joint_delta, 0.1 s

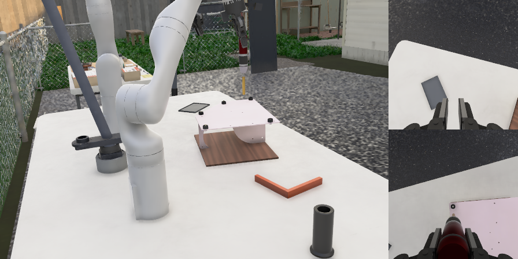R joints 47 47 -6 28 16 99 -63, 533 109 356, 22 -5 -98, -27 -96 -1, 32. L joints 11 -2 27 100 1 57 0, 479 450 381, 40 11 -91, 27 -96 0, 14. Camera -79 -1207 510, 28 91 -32, 95 -31 -6

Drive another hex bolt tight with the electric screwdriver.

R537470513550499503406490
